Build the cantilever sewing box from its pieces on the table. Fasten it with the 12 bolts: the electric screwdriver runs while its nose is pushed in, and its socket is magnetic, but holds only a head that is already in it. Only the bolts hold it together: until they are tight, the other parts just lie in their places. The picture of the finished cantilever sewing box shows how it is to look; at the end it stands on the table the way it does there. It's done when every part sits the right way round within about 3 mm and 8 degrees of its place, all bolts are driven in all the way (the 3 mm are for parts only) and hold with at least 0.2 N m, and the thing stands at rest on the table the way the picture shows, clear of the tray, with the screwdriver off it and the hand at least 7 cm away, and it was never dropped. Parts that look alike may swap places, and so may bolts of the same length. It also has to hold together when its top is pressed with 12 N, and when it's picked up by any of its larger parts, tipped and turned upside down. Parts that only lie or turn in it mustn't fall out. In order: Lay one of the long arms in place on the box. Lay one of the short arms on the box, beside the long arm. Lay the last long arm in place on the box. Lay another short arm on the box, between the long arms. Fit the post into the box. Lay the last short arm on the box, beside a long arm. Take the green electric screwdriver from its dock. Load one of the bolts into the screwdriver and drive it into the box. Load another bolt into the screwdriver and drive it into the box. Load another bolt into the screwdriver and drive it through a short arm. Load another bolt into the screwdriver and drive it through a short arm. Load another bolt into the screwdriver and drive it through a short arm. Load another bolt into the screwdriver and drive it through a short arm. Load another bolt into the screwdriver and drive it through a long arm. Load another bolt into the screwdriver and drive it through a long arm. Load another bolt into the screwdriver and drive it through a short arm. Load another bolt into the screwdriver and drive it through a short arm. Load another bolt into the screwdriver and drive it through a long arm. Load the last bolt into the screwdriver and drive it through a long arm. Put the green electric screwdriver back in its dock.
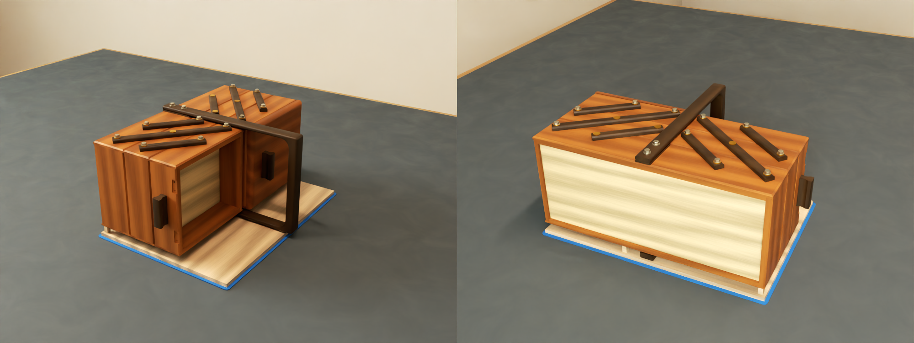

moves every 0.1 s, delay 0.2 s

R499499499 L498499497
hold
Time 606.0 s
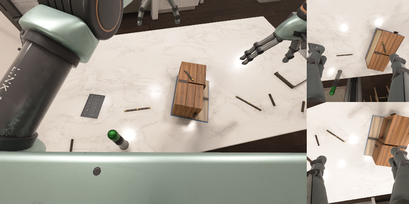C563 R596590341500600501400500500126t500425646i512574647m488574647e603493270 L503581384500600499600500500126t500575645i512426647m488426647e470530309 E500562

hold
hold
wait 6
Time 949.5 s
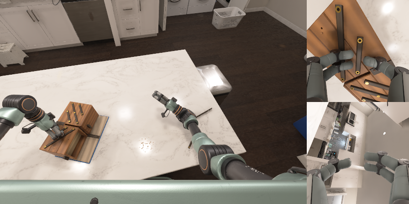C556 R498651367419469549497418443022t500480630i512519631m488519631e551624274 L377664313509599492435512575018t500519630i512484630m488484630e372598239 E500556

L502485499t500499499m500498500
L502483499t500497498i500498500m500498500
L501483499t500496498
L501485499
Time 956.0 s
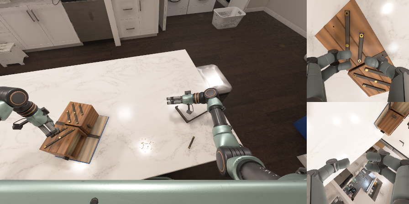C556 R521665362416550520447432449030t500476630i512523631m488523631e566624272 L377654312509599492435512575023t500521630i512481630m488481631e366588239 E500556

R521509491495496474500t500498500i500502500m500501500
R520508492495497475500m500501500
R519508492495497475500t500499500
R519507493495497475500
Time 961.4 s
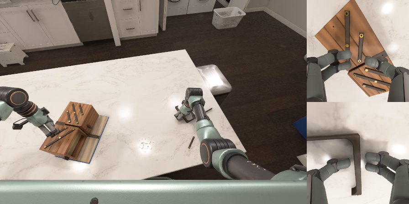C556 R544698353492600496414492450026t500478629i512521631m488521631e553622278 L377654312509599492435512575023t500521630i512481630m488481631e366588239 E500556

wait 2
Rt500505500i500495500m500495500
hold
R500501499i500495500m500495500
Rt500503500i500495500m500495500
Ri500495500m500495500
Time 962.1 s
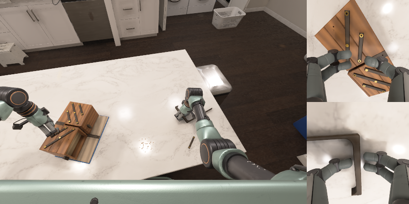C556 R544699353492600496414492450018t500482629i512517631m488517631e553622278 L377654312509599492435512575023t500521630i512481630m488481631e366588239 E500556

Rt500502501i500495500m500495500
R501499499t500503501i500495500m500495500
Rt500503501i500495500m500495500
Rt500499500i500499500m500499500
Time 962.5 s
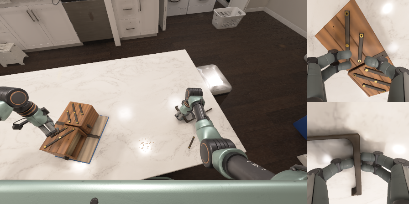C556 R544699353492600496414492450010t500484629i512512631m488512631e553622278 L377654312509599492435512575023t500521630i512481630m488481631e366588239 E500556

Rt500502498i500498498m500498498
Rt500505496i500496496m500496496
Rt500508495i500494496m500494496
Rt500507496m500495497
Rt500507497m500495498
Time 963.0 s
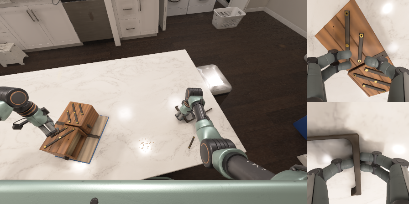C556 R544699353492600496414492450008t500485629i512510630m488510630e553622278 L377654312509599492435512575023t500521630i512481630m488481631e366588239 E500556

hold
hold
hold
R500500499
hold
hold
hold
R501499499
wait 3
Rm500494497
hold
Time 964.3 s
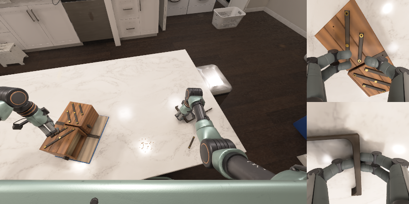C556 R544699353492600496414492450007t500486629i512510630m488510630e553622278 L377654312509599492435512575023t500521630i512481630m488481631e366588239 E500556

hold
hold
hold
hold
hold
hold
hold
hold
hold
Ri500494498
hold
hold
hold
Ri500494497
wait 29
L501494498
L501482498
L503472500500496499500
L508472504499486497500
R501498499 L513477507497478495500
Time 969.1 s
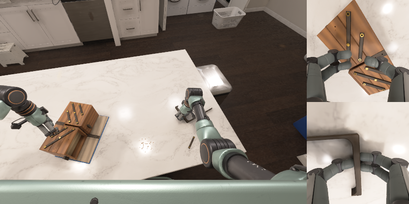C556 R544699353492600496414492450007t500486629i512510631m488510630e553622278 L377651312509599492435512575023t500521630i512481630m488481631e364584239 E500556

R501497499 L516482510496474494500
R501496499 L518485512496472493500i500499500m500499500
R500495500 L520486513495472493500
R501492500 L522487513494472493500
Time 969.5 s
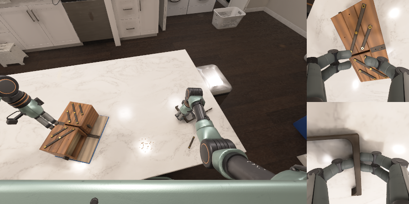C556 R544698353492600496414492450007t500486629i512510631m488510630e553622278 L381642315516598492420518558023t500521630i512481630m488481631e364582242 E500556

R501488500m500495498 L523488515493473493500t500501500
R502483501 L525489517492473493500
R501478507498502502500 L528488518492473493500
R498474513496505505500i500494496 L529488519492472493500
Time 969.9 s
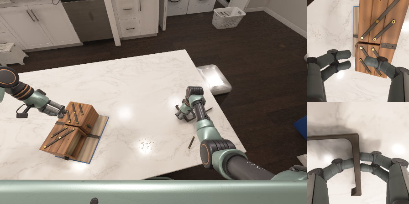C556 R544695353492600496414492450006t500486629i512509630m488509630e553622277 L392636321531595494406532514024t500521630i512480631m488480631e369592248 E500556

R493471515496509509500 L529487520491473493500
R489470514496512513500 L528487520491473494500i500499500m500499500
R487472512496514515500i500494497 L527487520491473494500
R487473512496516516500 L527487520490473494500
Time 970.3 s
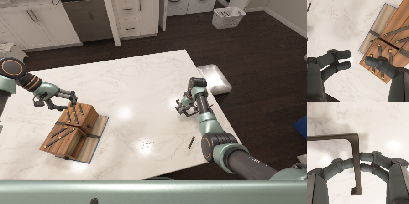C557 R542684358485599493411483457006t500486629i512509630m488510630e554619283 L405631330543590497413541471025t500521630i512480631m488480631e378601258 E500556

R488473512496516516500 L527488522490474494500
R490471515496514515500 L527489524490474493500t500501500
R492465520496512513500 L528489524489474493500
R495460524497507507500 L528488524488474493500
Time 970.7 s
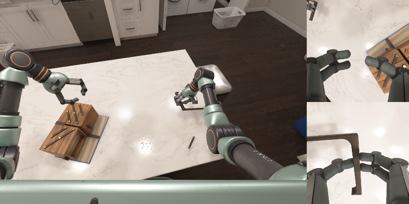C557 R536673364461592493410461479006t500486629i512509630m488510630e559615288 L417625340551586503436540434025t500522630i512479631m488479631e386606267 E500556

R504458527500500498500 L528487525487474493500
R509458527502494490500 L527487524487475493500i500499500m500499500
R510455527503491484500 L528485522486476494500
R504454526504494482500 L529484520486476494500
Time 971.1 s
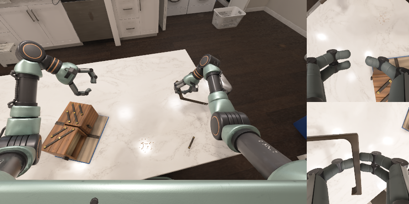C557 R534656375452588495413452490006t500486629i512509630m488510630e560605298 L430620352558581508471530409026t500522630i512479631m488479631e397608277 E500556

R495456526505501484500 L530484520485476494500
R486463523505509488500i500495497 L530485520485476494500t500501500
R479473521505516495500m500494497 L531485521484476495500
R476486517504520502500 L529485520484476495500
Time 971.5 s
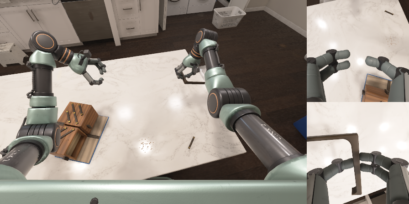C557 R536638387474597497405474482006t500486629i512509630m488510630e554588309 L443613362562578513508509401027t500522630i512478631m488478631e408608286 E500556

R475492515504521507500 L528485519484475495500
R475495512503521510500 L526486517484475496500
R477497509501520511500 L525487516484476496500
R478497507500519512500 L526487516485476496500
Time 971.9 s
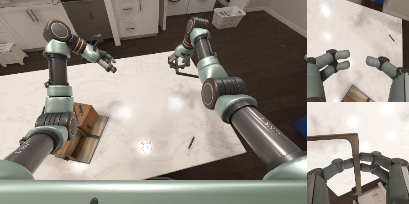C557 R526630396475597509403475507006t500486629i512509630m488509630e548582311 L455607373563576516543484411028t500523630i512478631m488478631e420605294 E500556

R478497506500519513500 L526488517485475496500
R479497505499518514500 L527492517485476496500
R481497504498518515500 L531498516486477496500
R483497503497517514500 L531505513489481498500
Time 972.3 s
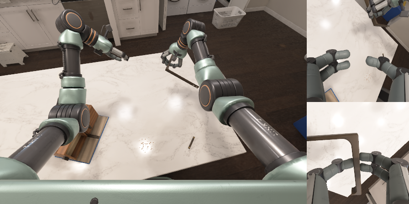C557 R517629401465592517413461530006t500486629i512509630m488509630e547583310 L465603380561577520566465434028t500523630i512478631m488478631e431601300 E500556

R484496502496516515500 L527513510494488499500
R484495501495516515500 L521518507498495499500
R485495501495516515500i500495498 L516518505
R485495502494515516500 L511512504500499500500
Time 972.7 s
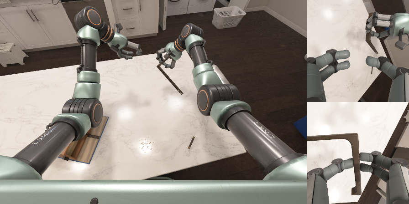C557 R508628403451584525434446553006t500486629i512509630m488509630e546587308 L477604388558578523580451465028t500523630i512478631m488478631e442598302 E500556

R487495501494515516500 L505505501
R488495501493515516500 L502500499
R488494500493514516500
R489492500492513516500
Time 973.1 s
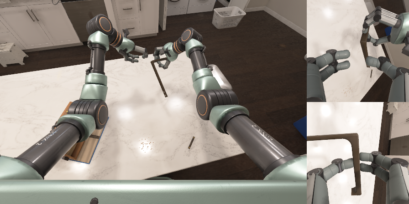C557 R501626405438572532467440572006t500486629i512509630m488509630e546591306 L483611391558578524581450468028t500523630i512478631m488478631e445599302 E500556

R490493500492512516500
R492493500493511515500
R494495499493509513500
R495495499494508511500
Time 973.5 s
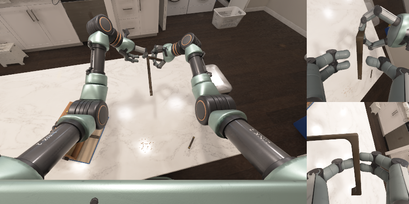C557 R497624406430562536493444582006t500486629i512509630m488509630e546595304 L483610391557578524581450468028t500523630i512478631m488478631e445599302 E500556

R496496499495507509500
R496497499496505508500
R498497499
hold
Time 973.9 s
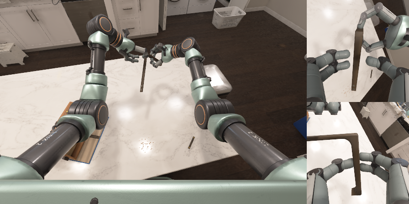C557 R494622406425552541516454587006t500486629i512509630m488509630e546598302 L483610391558578524581450468028t500523630i512478631m488478631e445599302 E500556

R500498498500500500500
hold
R500499498
hold
hold
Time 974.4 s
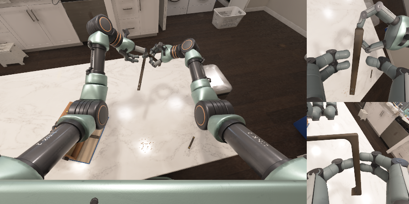C557 R493622407424549541520457588006t500486629i512509630m488509630e546598302 L483610391558578524581450468028t500523630i512478631m488478631e445599302 E500556

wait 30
Lt500498500i500502500m500502500
L501501500502501501500t500498499i500502499m500502499
L502503501503502502500t500496499i500503499m500503499
L504506501503502503500t500495497i500504498m500504498
L505507502503501502500t500495498i500504499m500504499
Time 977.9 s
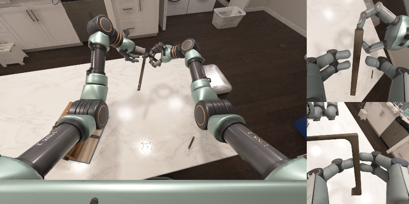C557 R493622407424549541520457588006t500486629i512509630m488509630e546598302 L483611391557578525581452467025t500522629i512480630m488480630e446599302 E500556

L505507502502500501500t500496499
L505506501t500502502i500499501m500499501
L504505500
L503503499
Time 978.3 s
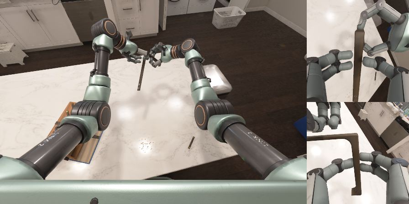C557 R493622407424549541520457588006t500486629i512509630m488509630e546598302 L485614393555579527582455464016t500516627i512483629m488483629e447599301 E500556

L502502499
Li500499501
L500500499
Lt500497500i500502500m500502500
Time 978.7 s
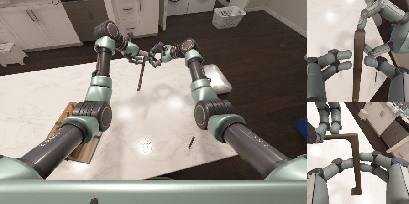C557 R493622407424549541520457588006t500486629i512509630m488509630e546598302 L486616393555579527582455464021t500519629i512482630m488482630e448600301 E500556

Lt500495500i500505500m500504500
hold
Lt500496500i500505500m500504500
Lt500502500i500505500m500504500
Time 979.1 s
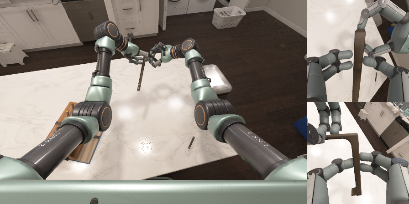C557 R493622407424549541520457588006t500486629i512509630m488509630e546598302 L486616393555579527582455464016t500516629i512484631m488484630e448600301 E500556

Lt500501500i500501500m500500501
Lt500498498i500501498m500501499
Li500500499
Lt500496498i500502499m500502499
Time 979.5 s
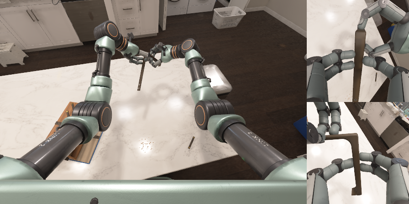C557 R493622407424549541520456588006t500486629i512509630m488509630e546598302 L486616393555579527582455464013t500517630i512487631m488487630e448600301 E500556

Lt500497499
Rt500507496
Li500503499m500503499
Lt500496499
Li500504499m500504499
Lt500495498
Li500505498m500505498
Lt500494497
hold
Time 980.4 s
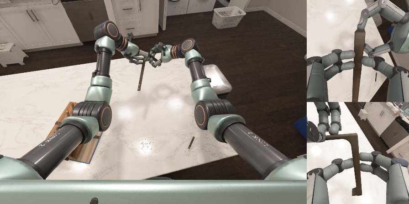C557 R493622407424549541519456588006t500486629i512509630m488509630e546598302 L486616393555579527582455464012t500515629i512487631m488487631e448600301 E500556

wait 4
Rt500505497i500497499m500496498
Rt500502499i500499499m500498499
Rt500499500i500501500m500501500
Rt500498500i500502500m500502500
Rt500497500i500503500m500503500
Rt500496500i500504500m500504500
Rt500493500i500508500m500508500
Rt500496500
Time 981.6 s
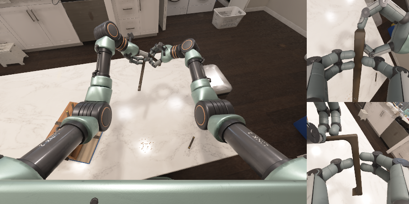C557 R493622407423549541519457588010t500484629i512511631m488511631e546598302 L486616393555579527582455464011t500515629i512487631m488487631e448600301 E500556

Rt500499500
hold
Ri500501500
R501498497
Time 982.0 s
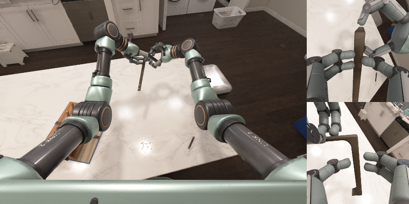C557 R493622407424549541520457588023t500479629i512519631m488519631e546598302 L486616393555579527582455464011t500515629i512487631m488487631e448600301 E500556

R502497496
R505496495
R509494493
R512492491
R514490491
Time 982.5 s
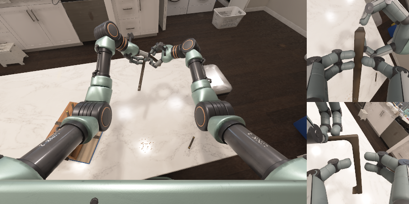C557 R494621406424549541520456588023t500479629i512519631m488520631e546599301 L486616393555579527582455464011t500515629i512487631m488487631e448600301 E500556

R516489490
R517488490
R514490491
R511492493
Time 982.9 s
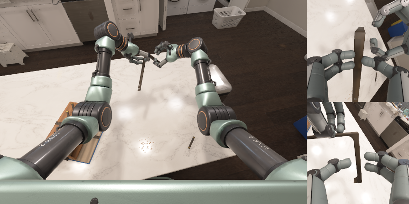C557 R500618403424549542520456588023t500479629i512519631m488520631e549603299 L486616393555579527582455464011t500515629i512487631m488487631e448600301 E500556

hold
R501498498
hold
hold
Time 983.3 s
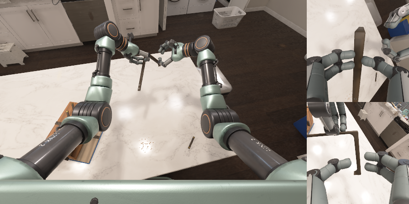C557 R505615400424549542520456588023t500479629i512519631m488520631e552605297 L486616393555579527582455464011t500515629i512487631m488487631e448599301 E500556

hold
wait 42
L498501498498500502500
L495506497493499504500
L491510495488497506500
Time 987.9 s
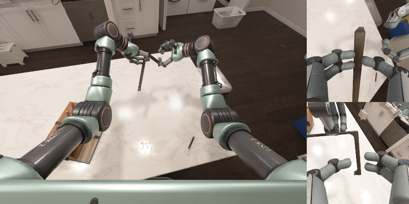C557 R505615400424549541520457588023t500479629i512519631m488520631e552605297 L486616393555579527582455464011t500515629i512487631m488487631e448600301 E500556

L484514493485497509500
L478517490484498511500
L472518486484498513500
L466519483485500515500
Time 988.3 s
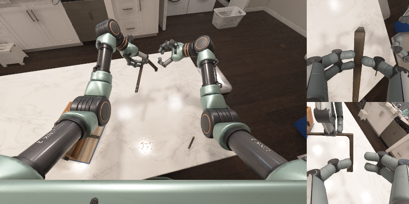C557 R505615400424549541520457588023t500479629i512519631m488520631e552605297 L482622392547587515587458474011t500515629i512487631m488487631e448595304 E500556

L461520482489503514500
L458521481493507512500
L458522481497510510500
L457522481500513508500
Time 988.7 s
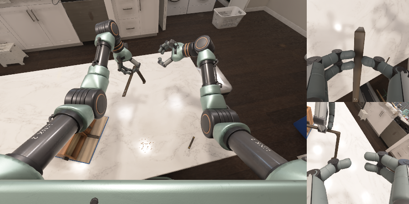C557 R505615400424549541520457588023t500479629i512519631m488520631e552605297 L467631385528596495594471481011t500515629i512487631m488487631e445590307 E500556

L455523480503515507500
L456522479506517506500
L460519478507519506500
L463515478508520506500
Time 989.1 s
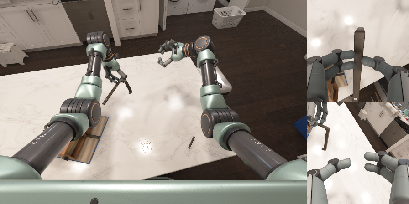C557 R505615400424549541519457588023t500479629i512519631m488520631e552605297 L449642377515598491592483464011t500515629i512487631m488487631e438599302 E500556

L467512478508520506500
L470510477508520506500
L472507475508520507500
L473504473507520507500
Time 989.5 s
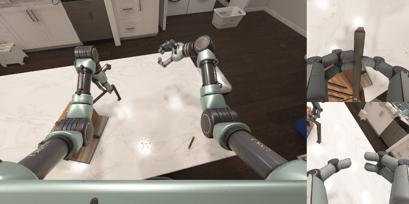C557 R505615400424549541519457588023t500479629i512519631m488520631e552605297 L432649368505600500578496438011t500515629i512487631m488487631e430612289 E500556

L474502470507520507500
L478499468506520507500
L480497464505520507500
L481495460504519505500
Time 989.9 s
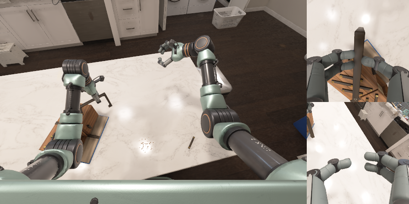C557 R505615400424549541519457588023t500479629i512519631m488520631e552605298 L420652356496599512555512418011t500515629i512487631m488487631e421622274 E500556

L483492456501517501500
L487487456497517499500
L491482460494518498500
R501499499 L495482467493520499500
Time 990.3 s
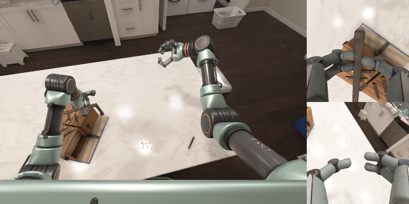C557 R505615400423549541519457588023t500479629i512519631m488520631e552605298 L412650339493598519529520406011t500515629i512487631m488487631e405623255 E500556

L498486474493520500500
L500497479494519501500
L501514483495516501500
L501525488496511500500
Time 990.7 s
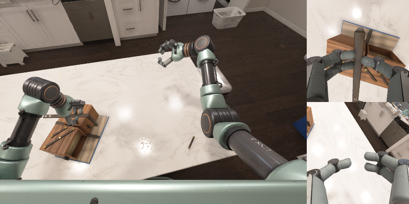C556 R505615400424549541519457588023t500479629i512519631m488520631e553605298 L410643324499599512500512401011t500515629i512487631m488487631e387613247 E500556

L500529494m500504498
L500527498
L500522500
L500515499
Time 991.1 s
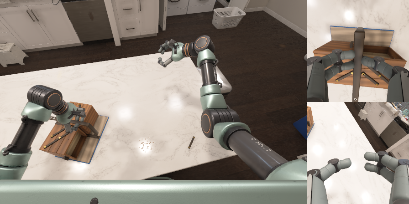C556 R505615400424549541519457588023t500479629i512519631m488520631e552605298 L410651319500600507483506402011t500515629i512487631m488487631e389615242 E500556

L501506499
hold
hold
hold
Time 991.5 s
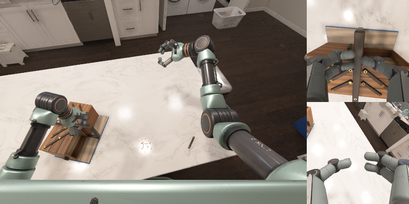C557 R505615400424550541519457588023t500479629i512519631m488520631e552605298 L410660318500600506483506402011t500515629i512487631m488487631e392618240 E500556

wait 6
Lt500494496
hold
hold
hold
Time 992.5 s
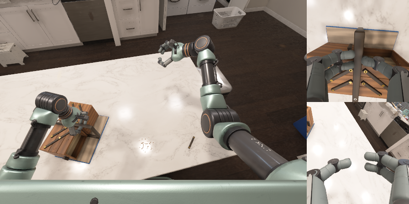C557 R505615400424549541519457588023t500479629i512519631m488520631e552605298 L410660319500600507483506402011t500515629i512487631m488487631e392618240 E500556

hold
hold
hold
hold
hold
hold
Li500505497
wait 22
L500501498500501500500
L500502497
L500503497
L501503498501501500500
